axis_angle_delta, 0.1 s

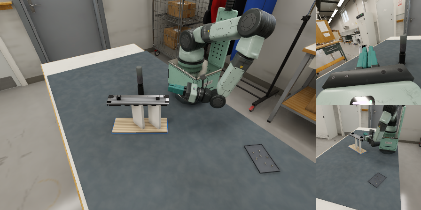R 276 139 1012, 69 -71 12, -71 -70 -3, 6. Camera 703 676 1482, -42 -64 -65, -84 55 0

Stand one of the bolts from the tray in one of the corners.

position: 0.4 -0.7 -2.2; rotation: -0.59 0.28 0.76 6.0; gripper: 0.0
